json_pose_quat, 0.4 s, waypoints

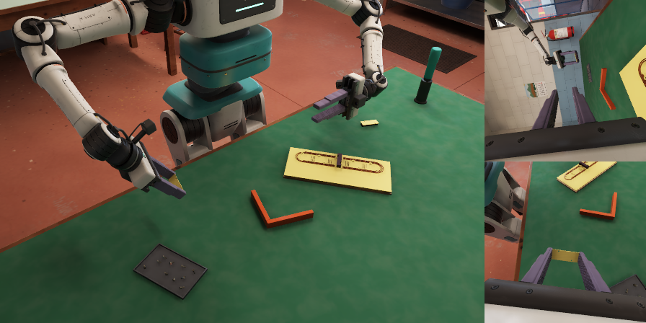R 326 -390 110, 0 61 -79, 97 -20 -15, 58. L 401 48 190, 0 -100 0, 0 0 -100, 32. Base. Camera 1064 -785 854, -59 50 -63, 63 77 1
{"right": {"position": [0.326, -0.390, 0.110], "rotation": [0.254, -0.748, -0.581, -0.194], "gripper": 0.058}, "left": {"position": [0.401, 0.048, 0.190], "rotation": [0.002, 0.001, 0.706, -0.708], "gripper": 0.032}, "base": [0.000, 0.000, 0.000]}

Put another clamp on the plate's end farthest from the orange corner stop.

{"right": {"position": [0.359, -0.236, 0.145], "rotation": [0.363, -0.669, -0.571, -0.306], "gripper": 0.048}}
